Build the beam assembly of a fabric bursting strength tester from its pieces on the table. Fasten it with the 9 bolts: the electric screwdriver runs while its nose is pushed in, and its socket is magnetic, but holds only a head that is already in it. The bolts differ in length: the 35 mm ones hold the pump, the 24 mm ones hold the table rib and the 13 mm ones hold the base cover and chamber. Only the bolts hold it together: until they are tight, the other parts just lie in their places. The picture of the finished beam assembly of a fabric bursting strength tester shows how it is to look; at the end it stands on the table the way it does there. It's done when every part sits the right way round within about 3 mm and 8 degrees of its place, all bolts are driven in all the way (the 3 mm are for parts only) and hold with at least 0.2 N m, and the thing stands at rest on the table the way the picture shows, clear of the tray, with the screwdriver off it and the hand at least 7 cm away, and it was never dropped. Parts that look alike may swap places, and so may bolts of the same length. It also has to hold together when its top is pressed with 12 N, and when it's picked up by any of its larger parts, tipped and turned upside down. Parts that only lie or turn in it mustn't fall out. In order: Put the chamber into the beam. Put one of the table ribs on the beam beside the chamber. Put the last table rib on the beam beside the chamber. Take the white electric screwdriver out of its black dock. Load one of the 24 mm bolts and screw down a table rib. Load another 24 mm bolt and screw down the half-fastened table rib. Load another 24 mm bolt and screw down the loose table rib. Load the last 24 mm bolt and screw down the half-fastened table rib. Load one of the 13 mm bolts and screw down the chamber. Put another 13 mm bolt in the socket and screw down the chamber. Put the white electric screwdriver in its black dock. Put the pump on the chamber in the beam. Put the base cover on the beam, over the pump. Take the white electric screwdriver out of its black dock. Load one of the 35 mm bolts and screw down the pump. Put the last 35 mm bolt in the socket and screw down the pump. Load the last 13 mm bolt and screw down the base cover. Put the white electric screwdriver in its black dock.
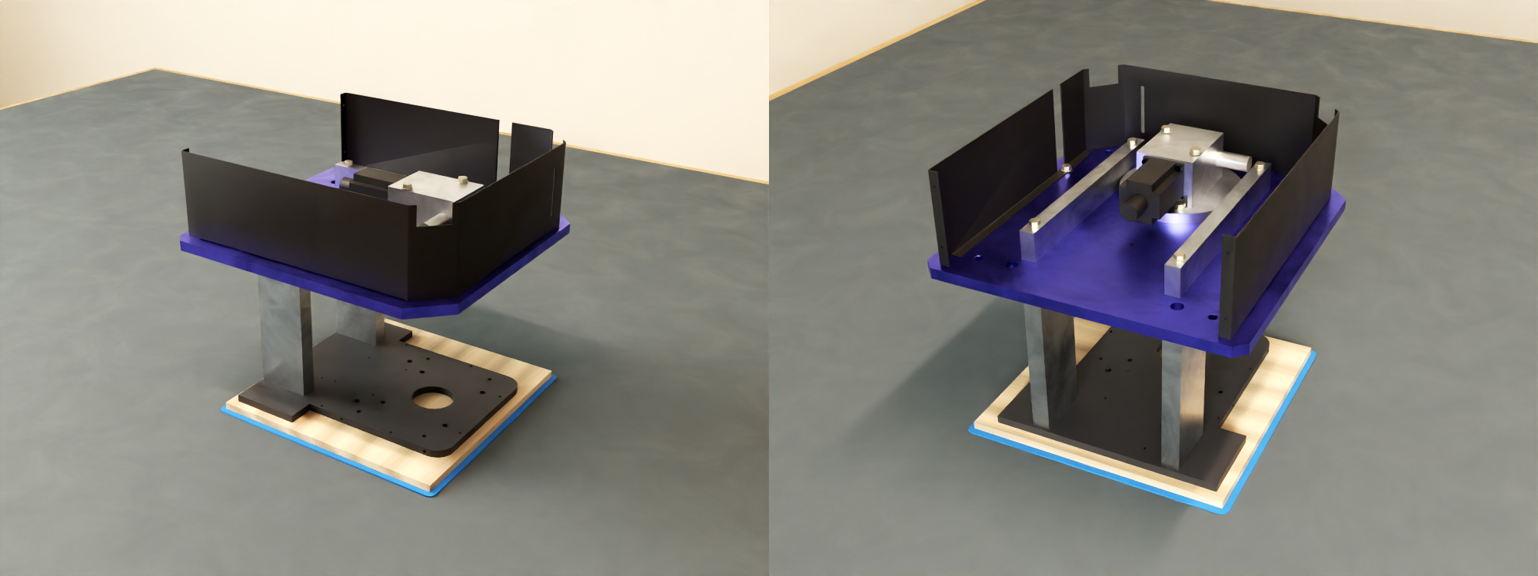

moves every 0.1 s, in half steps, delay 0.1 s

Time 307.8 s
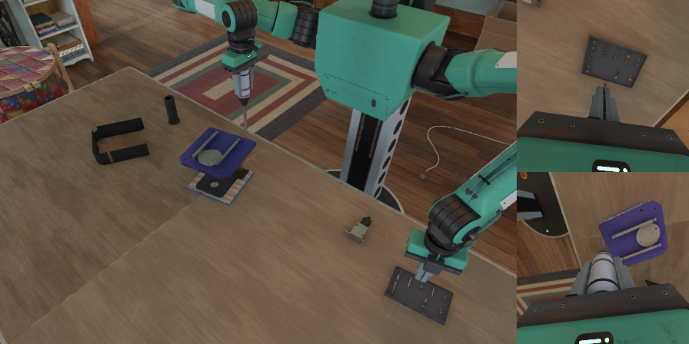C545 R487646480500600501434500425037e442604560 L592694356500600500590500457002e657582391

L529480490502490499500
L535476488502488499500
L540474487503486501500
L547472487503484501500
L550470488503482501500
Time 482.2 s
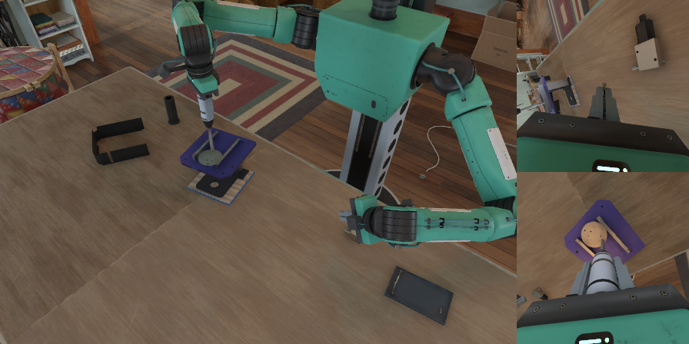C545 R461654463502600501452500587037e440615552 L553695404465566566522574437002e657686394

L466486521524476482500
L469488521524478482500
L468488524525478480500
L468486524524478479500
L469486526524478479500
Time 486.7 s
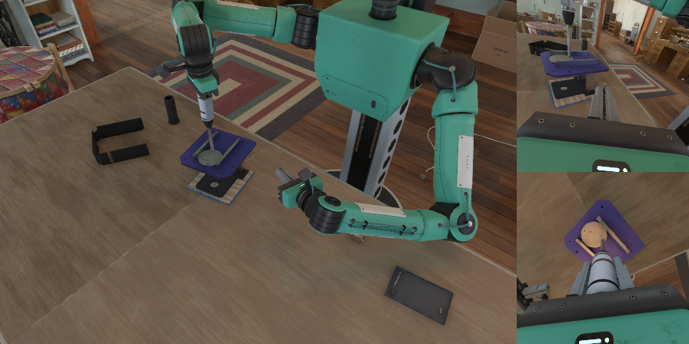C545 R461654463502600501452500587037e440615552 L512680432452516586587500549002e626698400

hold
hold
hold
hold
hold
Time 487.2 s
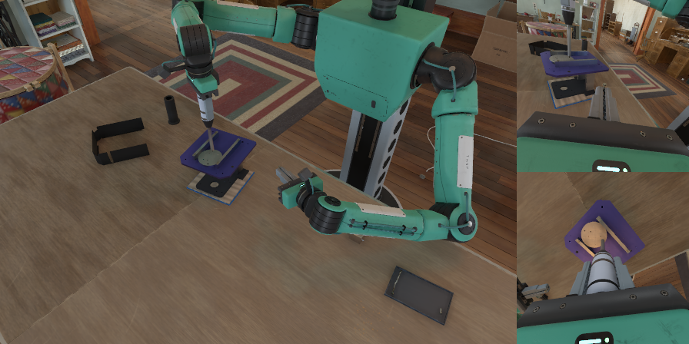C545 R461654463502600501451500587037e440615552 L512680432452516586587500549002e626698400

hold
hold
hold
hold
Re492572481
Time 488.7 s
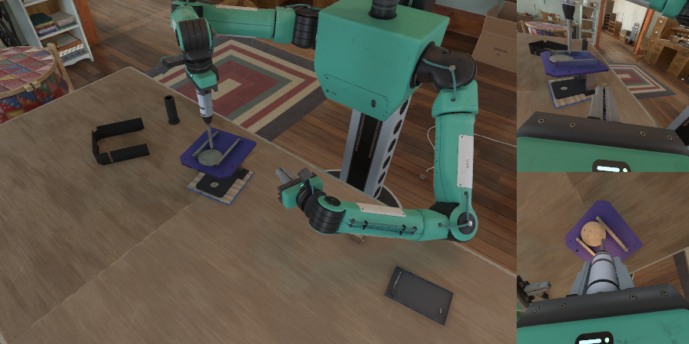C545 R460650463501600501452500588037e439619551 L512680432452516586587500549002e626697400

L503498501
hold
hold
hold
hold
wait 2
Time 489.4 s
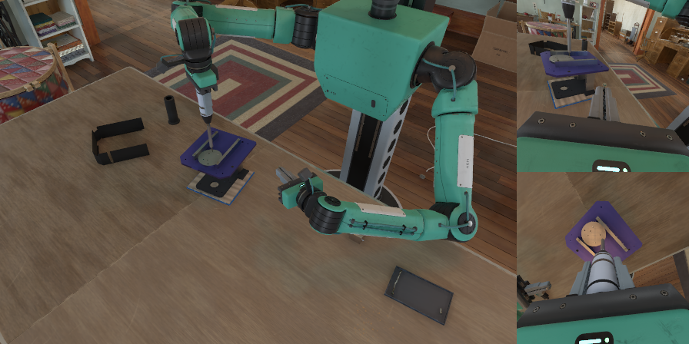C545 R460650463501600501452500587037e439619551 L512680432452516586587500549002e626697400

hold
hold
hold
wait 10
R502496499
R502498499
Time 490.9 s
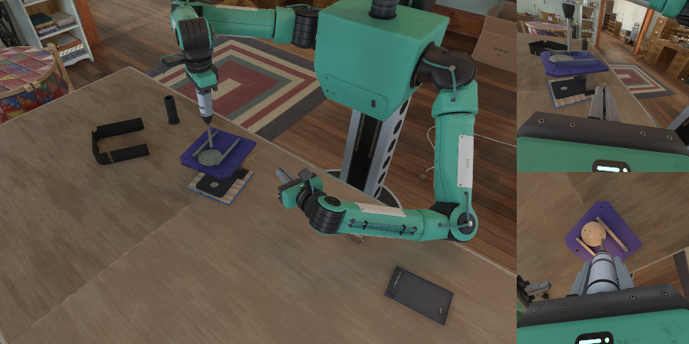C545 R460650463501600501452500588037e439619551 L512680432452516586587500549002e626697400

R503500501
hold
R503498501
R503498501
hold
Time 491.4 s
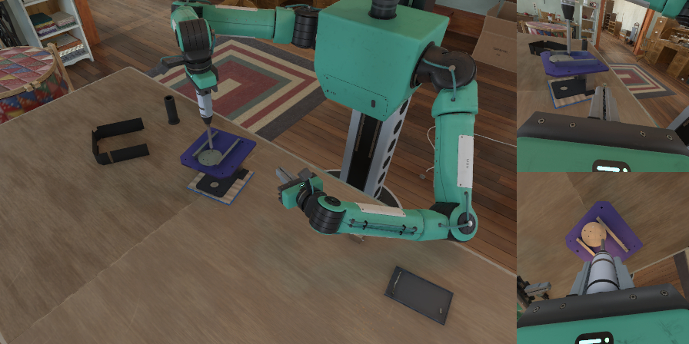C545 R460651463501600501452500588037e439619551 L512680432452516586587500549002e626697400

R503498501
R504498502
R502498503
hold
R500496500
R502496496
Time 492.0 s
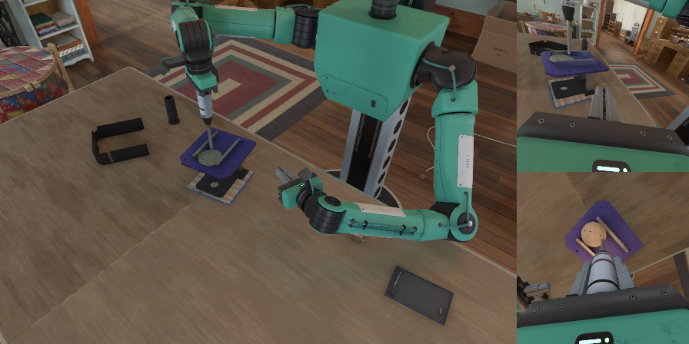C545 R460651463501600501452500587037e439619551 L512680432452516586587500549002e626697400

hold
R504498502
R502498503498500501500
hold
hold
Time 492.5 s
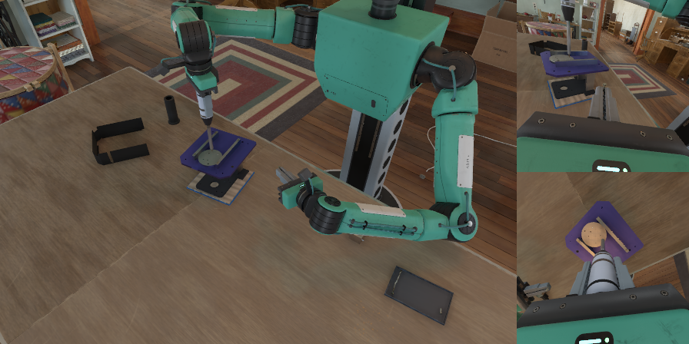C545 R460651463501600501452500587037e439619551 L512680432452516586587500549002e626697400

R503496501
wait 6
R503498501
R503500501
R504504502
R504504502
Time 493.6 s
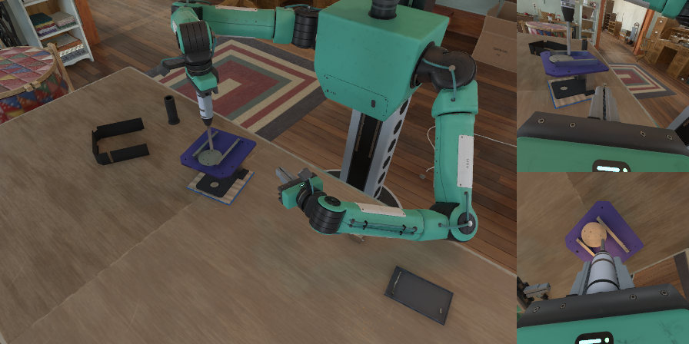C545 R460652463501600501452500588037e439620550 L512680432452516586587500549002e626697400

R503504501
R501504502
R501506502
hold
hold
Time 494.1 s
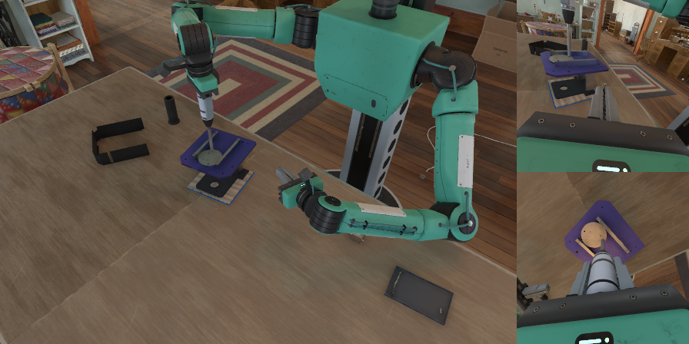C545 R460653463501600500452500588037e439620551 L512680432452516586587500549002e626697400

hold
hold
R503504501
hold
hold
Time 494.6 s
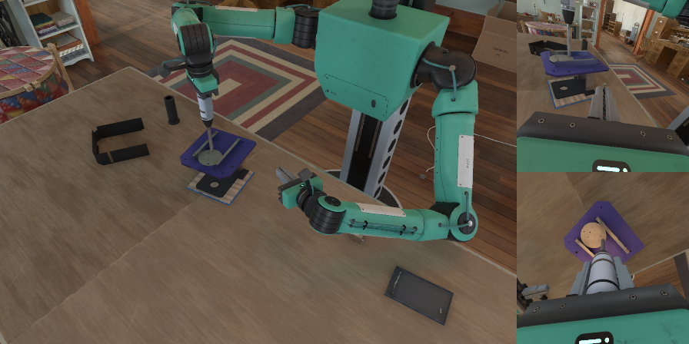C545 R460653463501600501452500588037e439620551 L512680432452516586587500549002e626697400

R502504499
hold
hold
hold
R503504501
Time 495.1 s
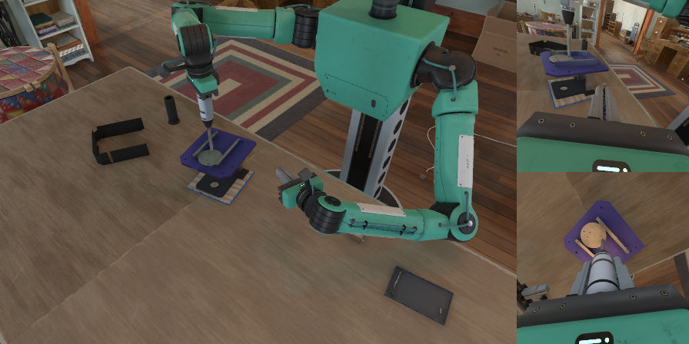C545 R460653463501600501452499588037e439620551 L512680432452516586587500549002e626697400

hold
R501504502
R501504502
R503504501
R503506501
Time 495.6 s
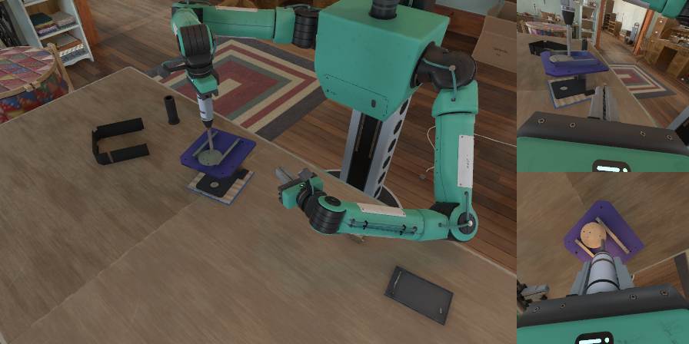C545 R460654463501600501452500587037e439621551 L512680432452516586587500549002e626697400

hold
hold
R500504500
hold
hold
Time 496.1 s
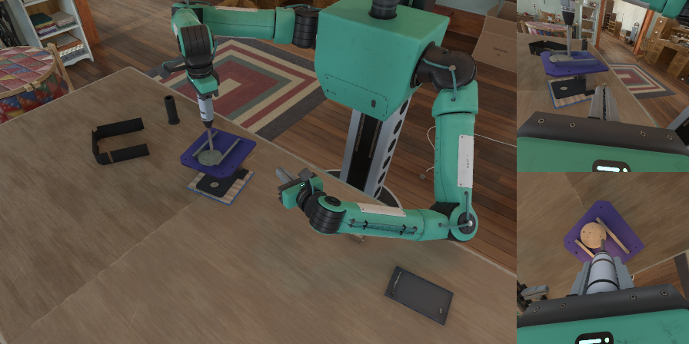C545 R460654463501600501452500587037e439621551 L512680432452516586587500549002e626697400

hold
hold
hold
R501504502
hold
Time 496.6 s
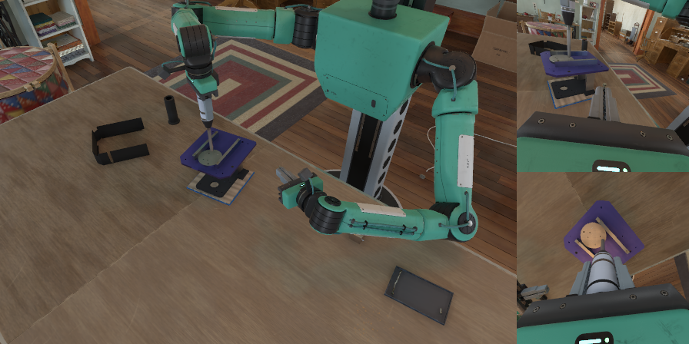C545 R460654463501600501452500587037e439621551 L512680432452516586587500549002e626697400

hold
hold
hold
hold
hold
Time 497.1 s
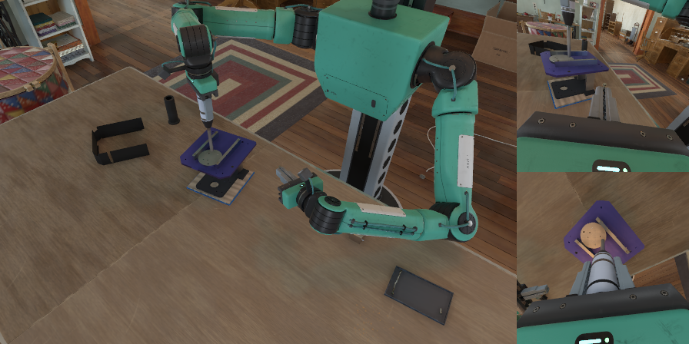C545 R460654463501600501452500587037e439621551 L512680432452516586587500549002e626697400

R503504501
R503506501
hold
hold
R500506500
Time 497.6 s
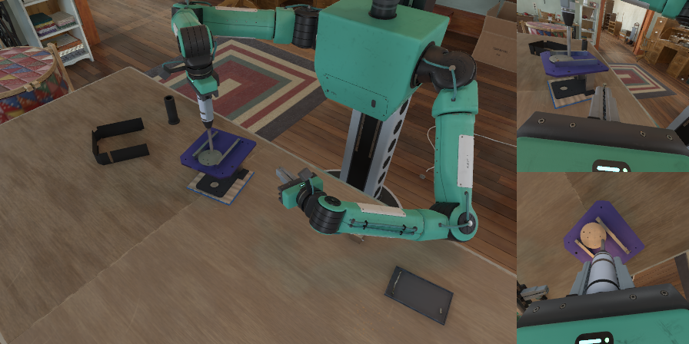C545 R460654463501600501452500588037e439621551 L512680432452516586587500549002e626697400

hold
R503506501
R503506501
hold
R501506502
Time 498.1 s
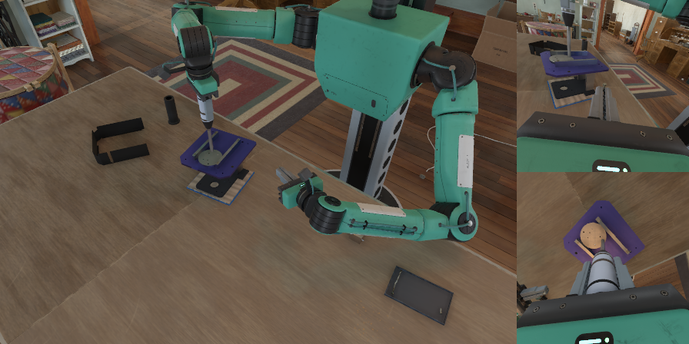C545 R460655463501600501452500588037e439621551 L512680432452516586587500549002e626697400

hold
R503508501
hold
hold
hold
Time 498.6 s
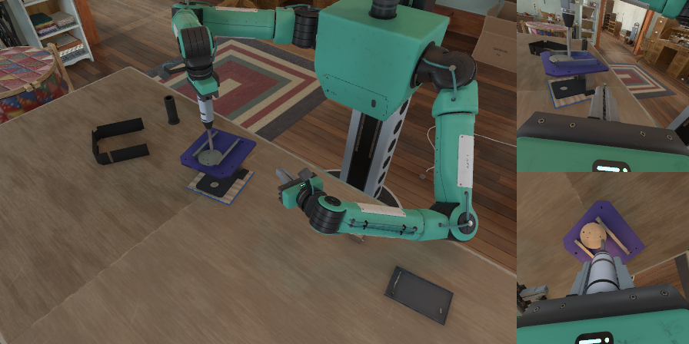C545 R460655463501600501452500587037e439621551 L512680432452516586587500549002e626697400

hold
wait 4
Re497550485
Le497504499
R500510500
hold
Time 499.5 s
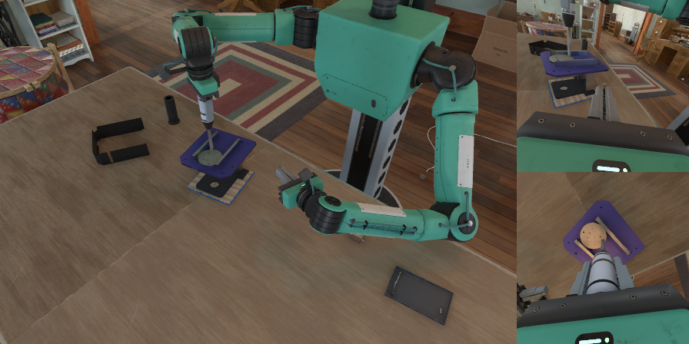C545 R460655463501600501452500587037e439627549 L512681432452516586587500549002e626697400

hold
hold
hold
hold
hold
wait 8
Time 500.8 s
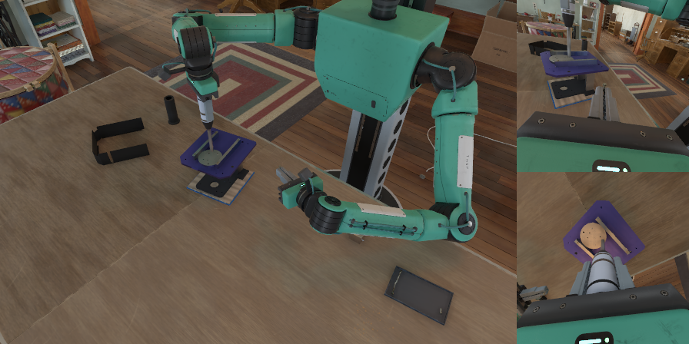C545 R460655463501600501452500587037e439628549 L512680432452516586587500549002e626698400

hold
hold
hold
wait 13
R502504499e501496502
R502500499 Le497502499
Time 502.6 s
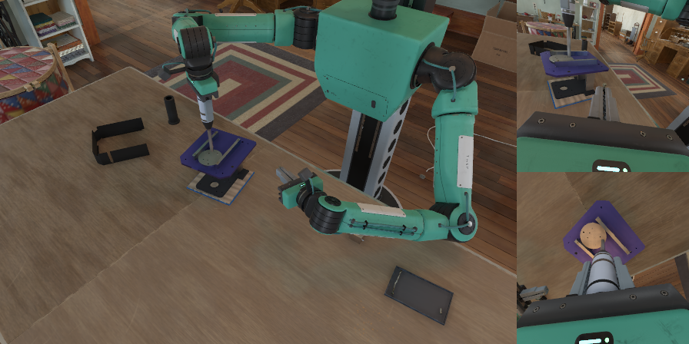C545 R460655463501600501452500587037e439627549 L512680432452516586587500549002e626698400

R502494499
R503492501e499482503
R501492502
R501490502e502480503
R503488501
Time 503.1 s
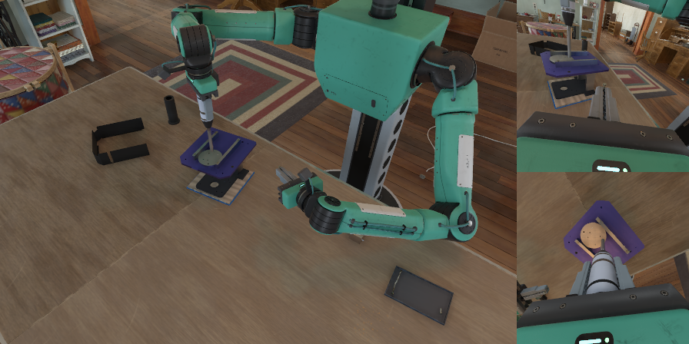C545 R460654463501600501452500587037e439623550 L512680432452516586587500549002e626697400

hold
hold
hold
hold
hold
hold
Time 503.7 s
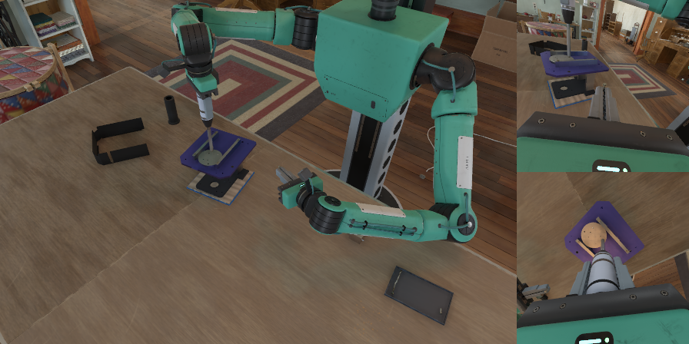C545 R460653463501600500452500588037e439621551 L512680432452516586587500549002e626698399

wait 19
R504482502e502482499
R506462501e504460499
R519448492
R537452480e510458469
R562462463e516448453
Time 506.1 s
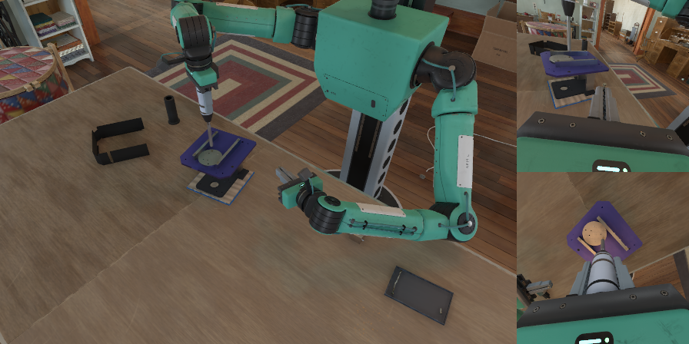C545 R461647463501600500452500588037e440615550 L512680432452516586587500549002e626697400

R582472449
R596478442
R599480443
R597478444e532470415
R596478445
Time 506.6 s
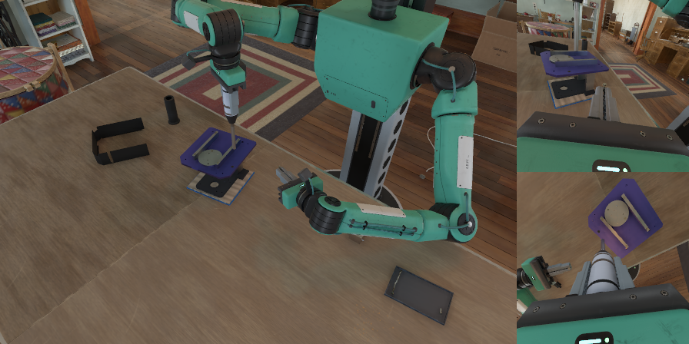C545 R482641450501600501452500588037e445606533 L512680432452516586587500549002e626698400

R596478445
R596480445
R587484453
R571490466
R545502481
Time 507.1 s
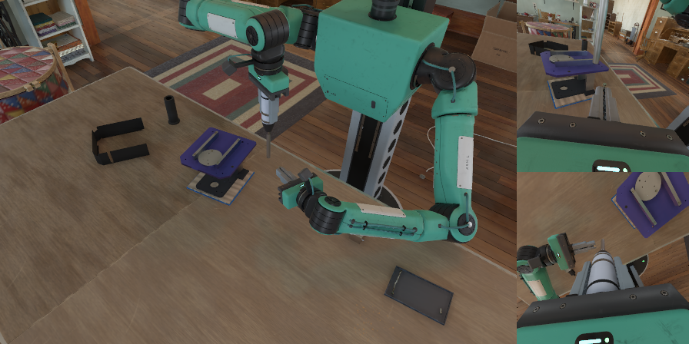C545 R506636435501600501452500588037e456599511 L512680432452516586587500549002e626698400

R523516491
R506518498
hold
hold
hold
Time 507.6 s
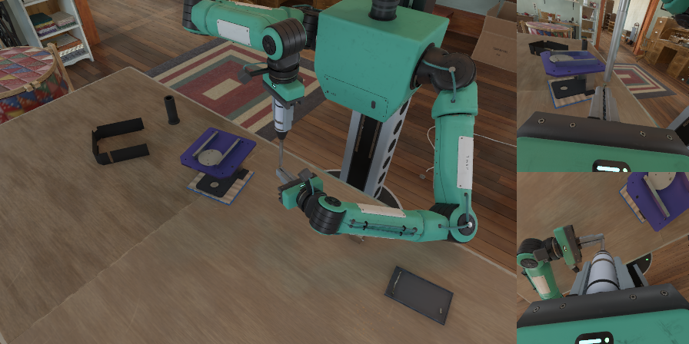C545 R512639431501600500452500588037e459599506 L512681432452516586587500549002e626698400

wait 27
R501500504
R500504507
R499504506
R498502504
R499502503
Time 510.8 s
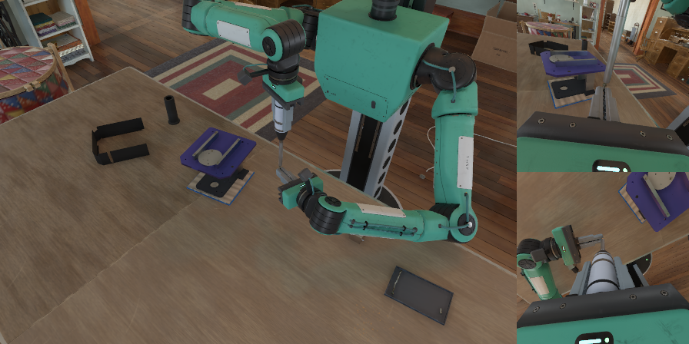C545 R512640432501600500452500587037e458600507 L512680432452516586587500549002e626698400

R499504503
R499504503
R501506504
R501508504
R501510504
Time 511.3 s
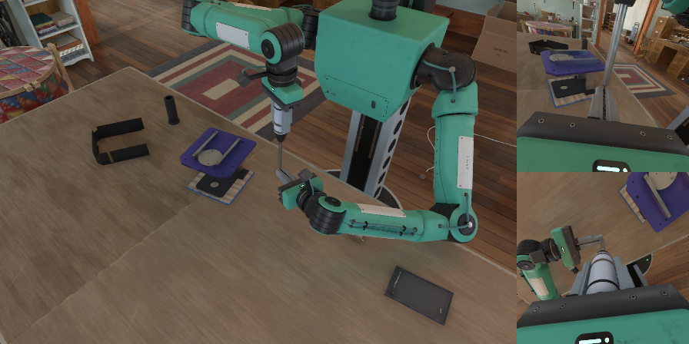C545 R512642432501600500452500588037e458601507 L512681432452517586587500549002e626698400

R499510503
R499510503 L501492502
R501510504
hold
hold
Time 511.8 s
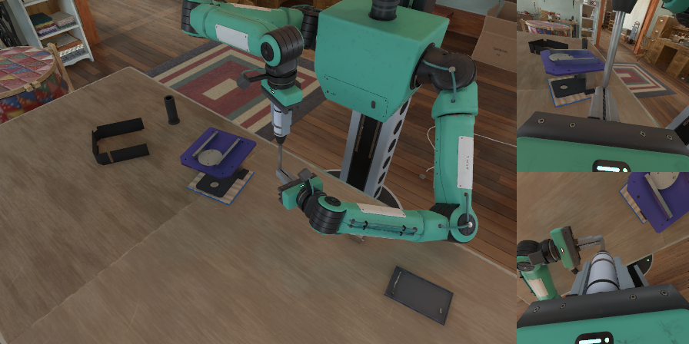C545 R512643432502600500452501587037e457601507 L512681432452517586587500549002e626698399

hold
R499500503
R501496502
R501496502 L501496502500500500500
R503494501
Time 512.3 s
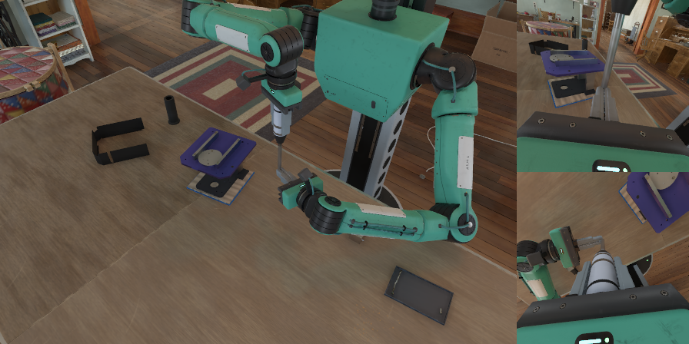C545 R512643432501600500452500588037e458601507 L512681432452517586587500549001e626698399

hold
hold
hold
hold
hold
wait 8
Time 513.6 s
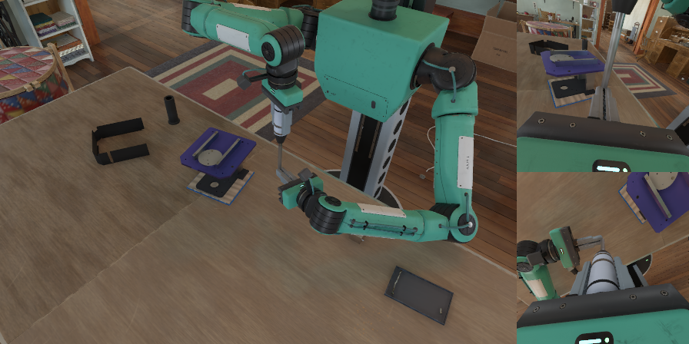C545 R512643432501600501452500587037e458601507 L512680432452517586587500549002e626698399

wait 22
L501498504500500500514
L501498504500500500510
hold
hold
R499496503
R488496508 L509498489497500499500
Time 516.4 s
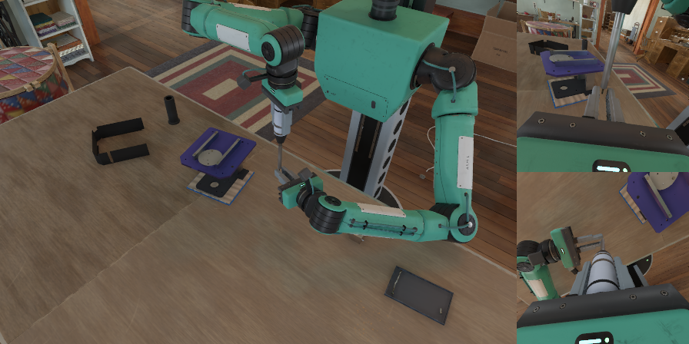C545 R512643432501600500452500587037e458601507 L512680432452517586587500549012e626698399

R472496512 L521496474494502502507
R446494520 L536504468481506503500
R423494528 L551516472463510506507
R406496532 L562526477450512508500
R398496535 L568532478441516509508
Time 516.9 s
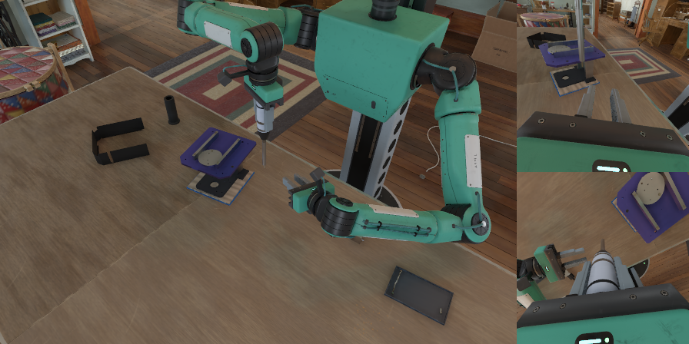C545 R499643436501600500452500587037e453603514 L520683425455531584589512543026e631694396

R397496534 L569532480440520507500
R398498531e476512557 L567532481440524507507
R400502531 L564532481443526505500
R403506535 L566534477443528502507
R415508531 L569532477444530499500
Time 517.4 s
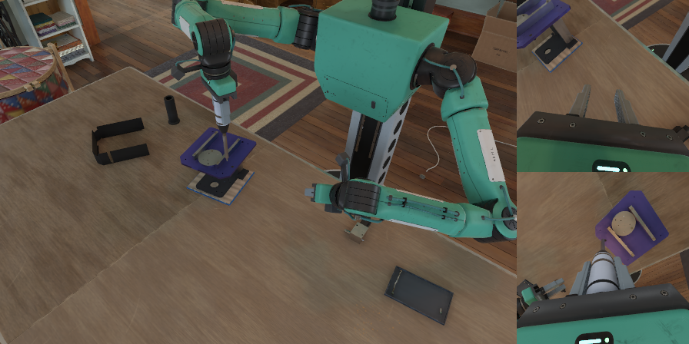C545 R471643444501600500452500587037e446607530 L538692420467569564593533512048e643683389

R429510524 L572530478445532497500
R455514516500500500500 L571530476446536495500
R480522509 L570530474448538492500
R498518504 L570528474451538488500
L569528477452538487505
